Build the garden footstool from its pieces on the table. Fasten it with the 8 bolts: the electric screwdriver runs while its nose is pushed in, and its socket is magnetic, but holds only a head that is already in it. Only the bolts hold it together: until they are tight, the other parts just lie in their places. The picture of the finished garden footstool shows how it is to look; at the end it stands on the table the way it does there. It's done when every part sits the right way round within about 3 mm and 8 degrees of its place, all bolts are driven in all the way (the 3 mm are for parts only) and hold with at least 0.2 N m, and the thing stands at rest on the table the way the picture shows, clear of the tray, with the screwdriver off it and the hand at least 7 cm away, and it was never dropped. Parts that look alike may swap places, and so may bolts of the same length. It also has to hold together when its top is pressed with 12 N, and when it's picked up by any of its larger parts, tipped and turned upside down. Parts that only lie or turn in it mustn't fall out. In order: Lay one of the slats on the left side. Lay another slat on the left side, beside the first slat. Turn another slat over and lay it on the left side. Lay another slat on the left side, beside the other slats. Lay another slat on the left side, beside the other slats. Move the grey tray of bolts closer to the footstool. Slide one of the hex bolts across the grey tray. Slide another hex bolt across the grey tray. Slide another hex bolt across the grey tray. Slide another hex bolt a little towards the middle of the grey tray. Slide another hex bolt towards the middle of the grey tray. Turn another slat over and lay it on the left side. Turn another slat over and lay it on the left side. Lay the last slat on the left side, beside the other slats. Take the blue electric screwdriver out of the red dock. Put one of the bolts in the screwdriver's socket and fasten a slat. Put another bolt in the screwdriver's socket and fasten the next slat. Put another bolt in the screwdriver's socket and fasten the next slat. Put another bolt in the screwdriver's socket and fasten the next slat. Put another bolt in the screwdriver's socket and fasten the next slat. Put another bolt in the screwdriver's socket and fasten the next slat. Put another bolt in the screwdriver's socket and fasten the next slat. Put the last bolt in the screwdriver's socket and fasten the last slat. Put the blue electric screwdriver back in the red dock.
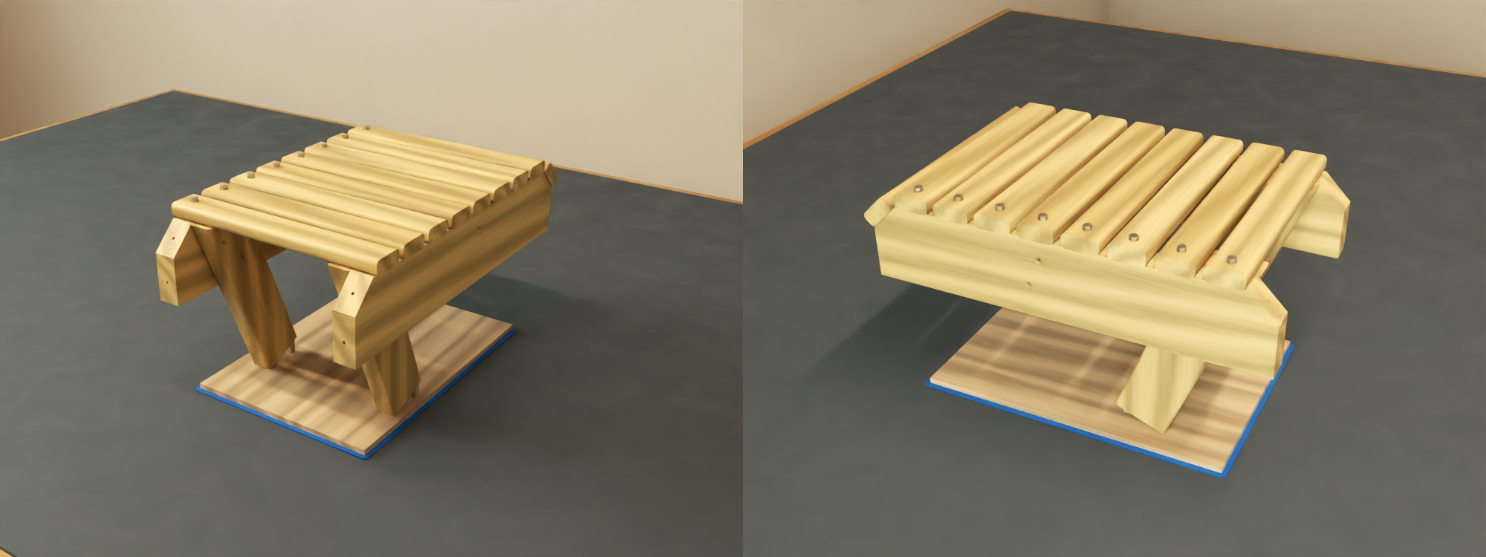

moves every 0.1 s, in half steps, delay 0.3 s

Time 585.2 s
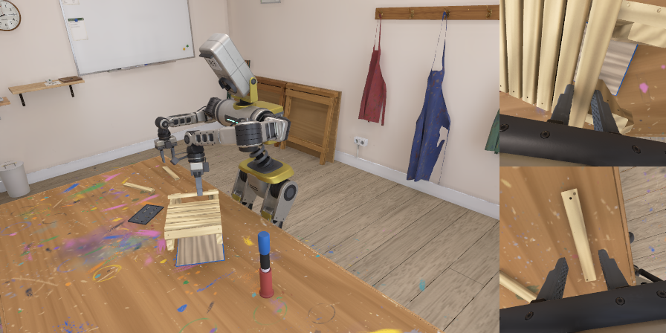C525 R375699705501600500584499554046e434649747 L441672556503595470487531594027e492601528

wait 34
L500504498
L500508498
L500512498500500498500
L500514498
L500514496498502498500
L500510496
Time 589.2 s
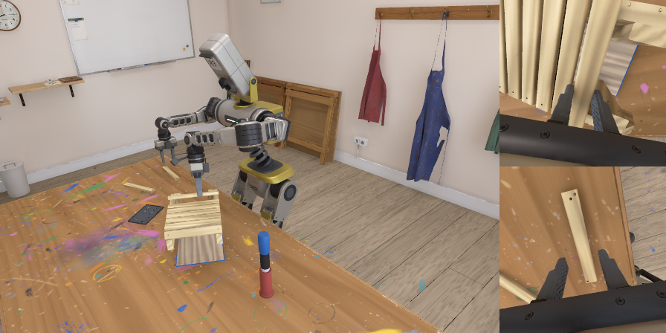C525 R375699705500600500584500554046e434649747 L441672555503595470488531594027e492602528

L500508498
L500506498
L500506500
L500504500
L500504500
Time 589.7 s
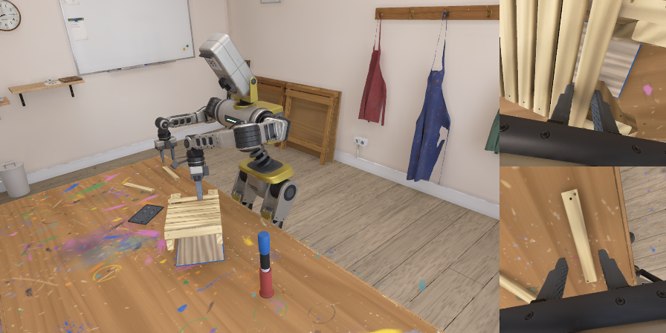C525 R375699705500600500584500554046e434649747 L441676555504595469489532594027e491603528

hold
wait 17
L500502500500500500515
L500500500500500500510
L500498498
hold
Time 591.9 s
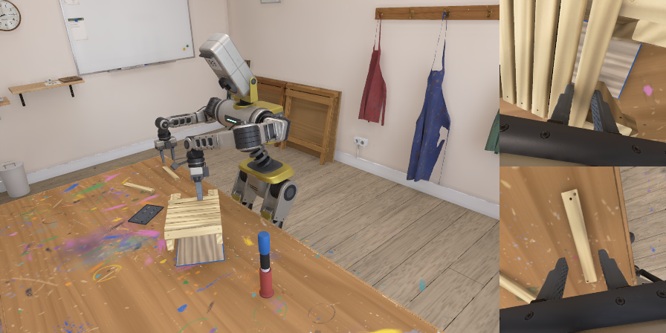C525 R375699705500600500584500554046e434649747 L441676555505595469489532594027e491604528

L500498500
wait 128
R500498500 L500498500
R500488500 L500486500
R500476500500506500500 L498472502504498502500
R498462500500528500500 L491450509519492507500
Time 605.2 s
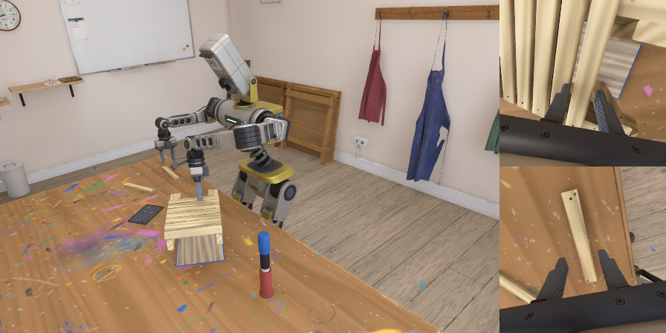C525 R375699705500600500584500554046e434649747 L441676555505595469489532594037e491604528

R498454500500552500500 L481434515533488512509
R500462498500568500500 L475432522547482515500
R500474498500578500500e494504496 L472438526557478514500
R500482500500582500500 L468446528563478514500
R500488500500582500500 L466452530565478511500
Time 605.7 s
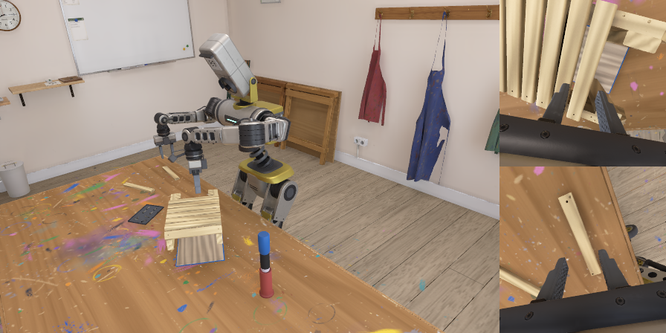C525 R375691705500600500593500536046e433649747 L439666557501598481483519597046e496601526

R500494500500584500500e496504498 L466454532565476509500e519528491
R500498500500584500500e496490504 L464452533565478505500
R500500498500582500500 L464452533566480503500
R500500498500582500500 L466456532568482501500
R498502498500584500500e498504496 L466458532568484499500
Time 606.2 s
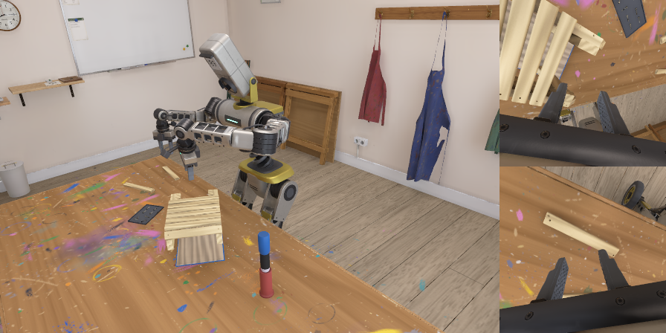C525 R375687705500600500593500463046e432651746 L431652564489593536464462585046e505607522

R498504500500584500500e498490502 L466458532568486497500
R500508500500582500500 L466460532566488495500
R502508500500582500500 L468464532562490494500
R500510498500584500500 L472470534552494494500
R498512500500584500500e500498500 L478478534540496495500
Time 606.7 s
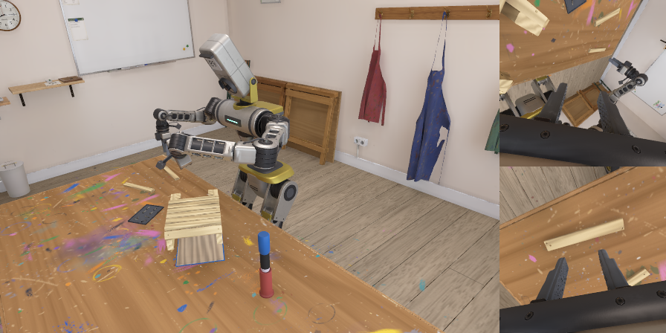C525 R375687705500600500541500409046e431650746 L421639573479555581453422541046e504618521

R498514500500582500500e500488506 L484488529524498496500
R500514500500582500500 L490498523510500499500
R500520498500580500500 L495502514
R500524500500574500500
R502526500500560500500 L500500500500500500500
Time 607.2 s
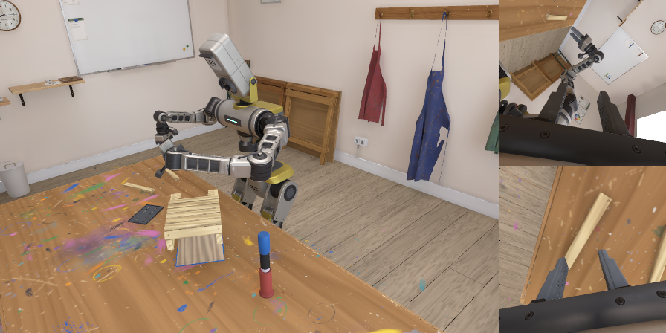C525 R374690705500600500467500406046e432651746 L415632581476519595448415504046e499629523

R500528500500546500500
R500526500500528500500
R498520500
R500512498500502500500
hold
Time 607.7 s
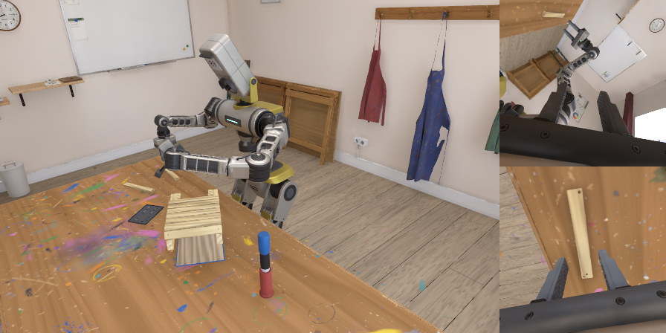C525 R375696705500600500419500442046e433656744 L414632583476517595448414503046e498630523

R500500500
hold
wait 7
R500504500
R502512500
R502526500
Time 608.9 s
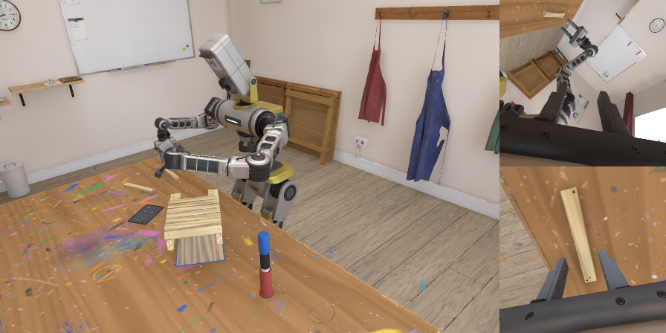C525 R374699705500600500416500446046e434657743 L414632583476517595448414503046e498630523

R502542500
R504552502
R504554502
R502548502
R500540500
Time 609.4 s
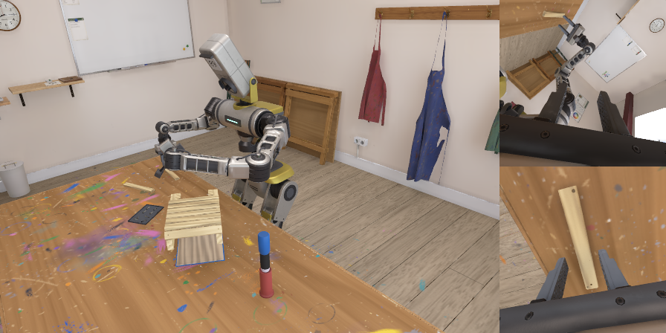C525 R375706705500600501416501446046e435658743 L414632583476518595448414503046e498630523

R498530500
R500520498
R500510500
R500504500
hold
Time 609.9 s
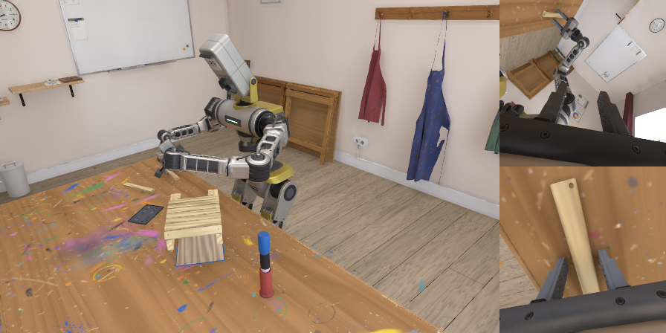C525 R375717705500600500416500446046e437660742 L414632583476518595448414503046e498630523

R500500500500500500460
R500500500500500500460
R500500500500500500462
hold
hold
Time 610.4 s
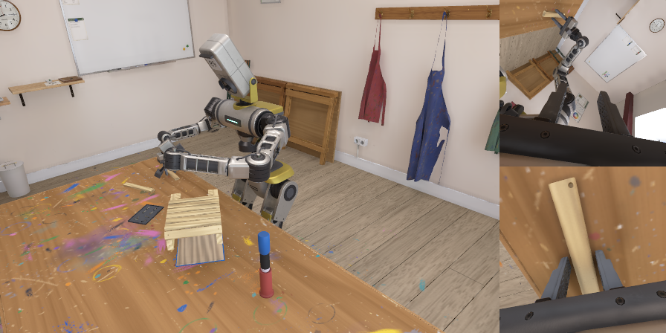C525 R375718705500600500416500446028e437660742 L414632583476517595448414503046e498630523

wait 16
R500498500
R500486500
R500470500
R498444500
R500420498498498500500
R502402494496494498500
R505394490496488498500e479462516
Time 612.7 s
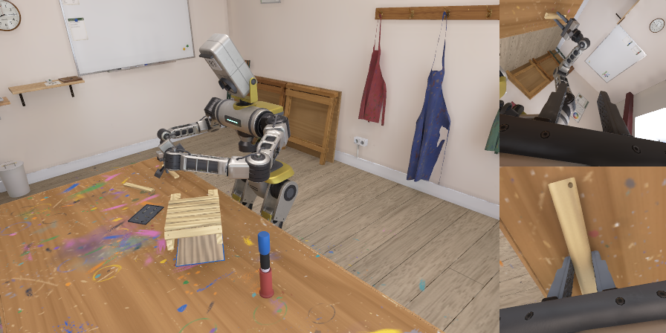C525 R375713705500600500416500446027e437660742 L414632583476517595448414503046e498630523

R505392482492482499500e471452516
R506396473490476497500
R508400465486466497500e464460507
R511402455480458499500
R514408449476450500500e466464502
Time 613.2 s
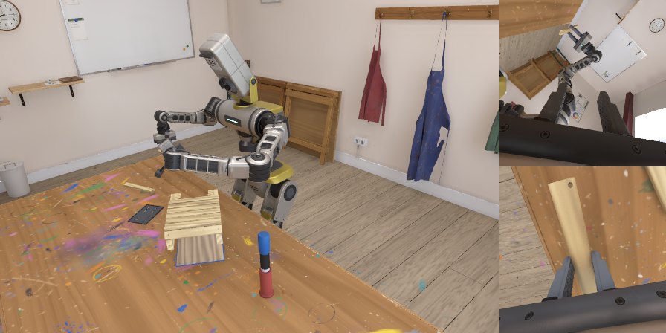C525 R376686702501600495422498438027e432652745 L414632583476517595448414503046e498630523

R514412445472444502500e468464500
R516422441468440506500
R518430437467438510500
R517440431465436515500
R517446429463436519500
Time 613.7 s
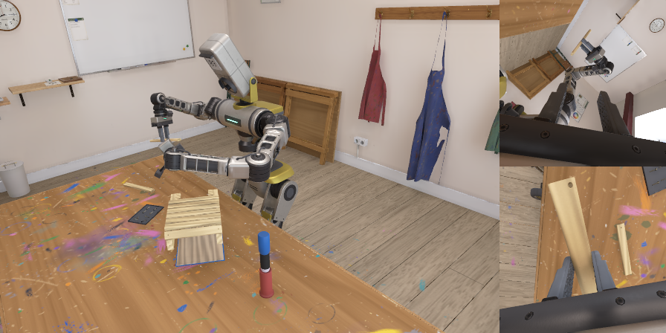C525 R379661689506597477456482412027e423643746 L414632583476517595448414503046e498630523

R517452427461438521500
R519454424460440525500
R519458426458440529500e486496495
R521464428456442533500
R521468430457446537500
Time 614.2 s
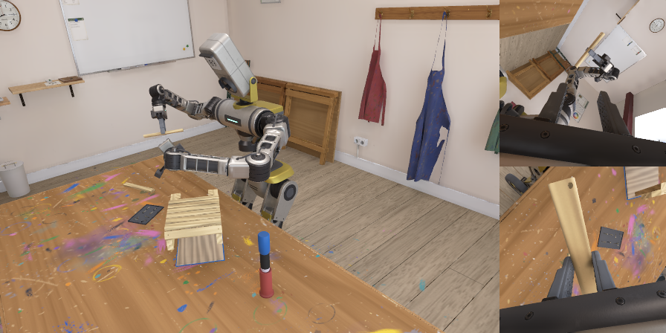C525 R384646670513586451515450415027e415641743 L414632583476518595448414503046e498630523

R519472430455448541500
R519476430453450543500
R519478430453454545500
R517480431453458549500
R515482431452462552500
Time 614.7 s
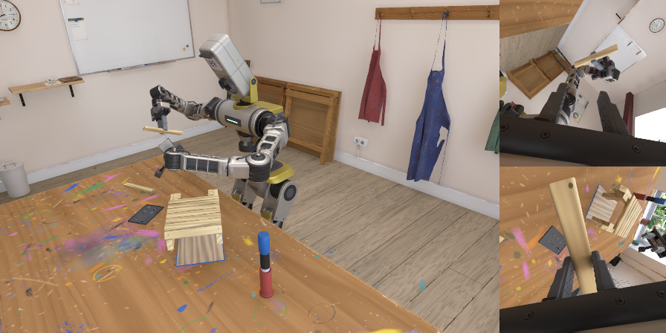C525 R390637651518567428569439461027e412641741 L414632583476518595448414503046e498630523

R515486431452466554500
R517490433450468556500
R517492433450474560500
R517492433450478560500
R517496435450482562500
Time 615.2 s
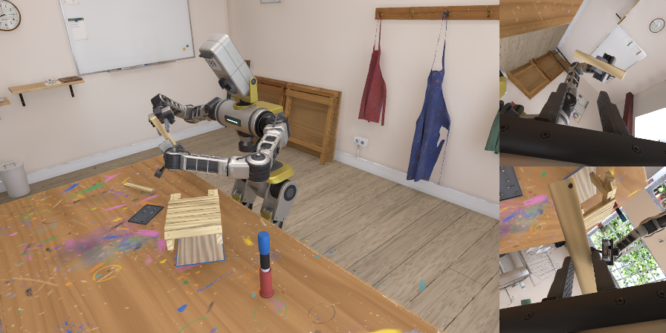C525 R395632633523542412596474513027e410644738 L414632583476518595448414503046e498630523

R517500435450486562500
R517504433448490562500e500582442
R517508433448494562500
R518512437452500562500
R518516443456504557500
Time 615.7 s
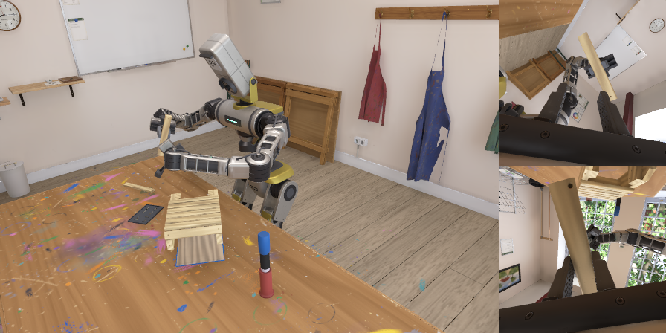C525 R399631615525512404588538528027e407653731 L414632583476518595448414503046e498630523

R517522453463506545500
R511528463474506534500
R507528479485504519500
R501520492495500508500
R500512500
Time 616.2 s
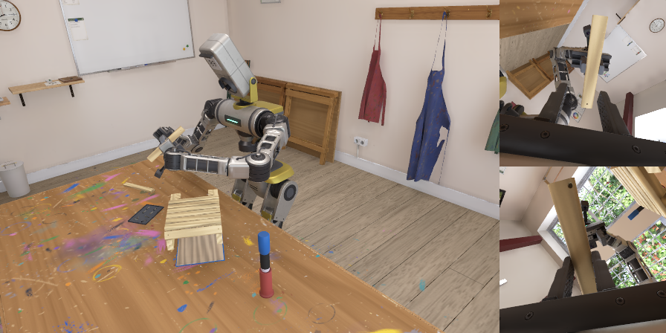C525 R404635600524485404558582502027e414677712 L414632583476518595448415503046e498630523

R500504500
hold
hold
hold
hold
hold
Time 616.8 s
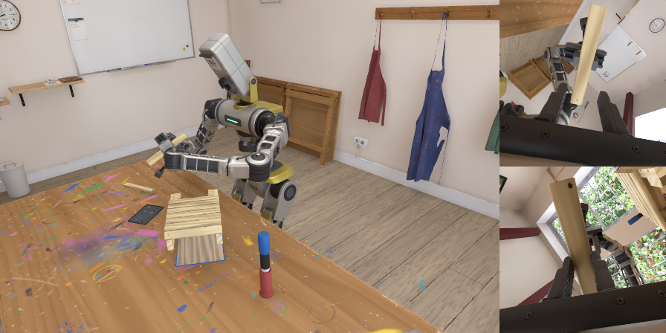C525 R404639598525483405552585498027e419682708 L414632583476517595448414503046e498630523

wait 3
L500500502
L499502508
L495504520
L491506537
L488508551502500498500
L486512557e476502508
L486514555
L487508549
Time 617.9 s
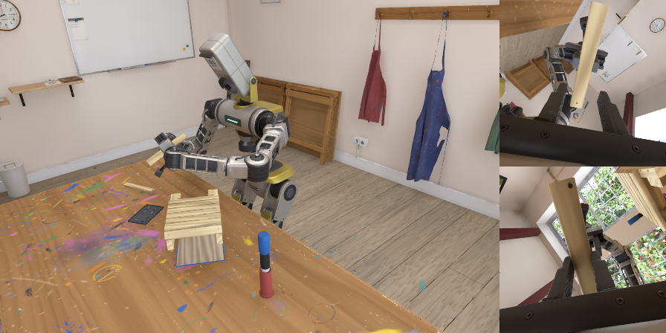C525 R404639598525483405552585498027e419682708 L413633587476517595448414503046e497630524

L491504539
L496504524
L497504514
hold
hold
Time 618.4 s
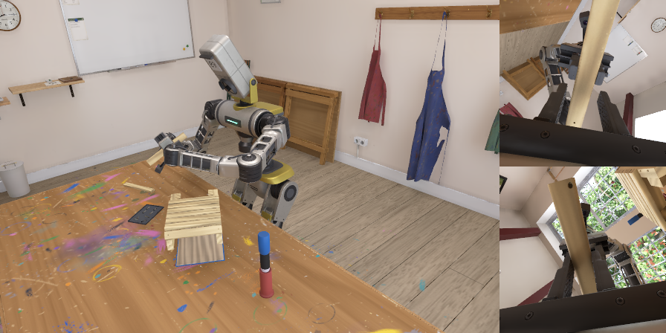C525 R404639598525483405552585498027e418683708 L409635601476517596448415502046e491631526

L500500498500500500460
L500500498500500500460
L500500500500500500472
hold
hold
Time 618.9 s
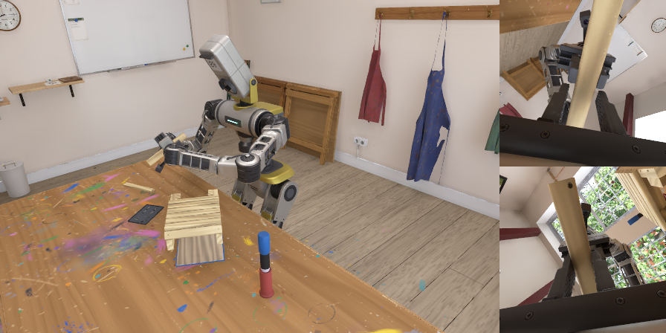C525 R404639598525483405552585498027e418683708 L409636603476517596447415502027e490632527

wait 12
R500500500500500500519
hold
hold
hold
hold
hold
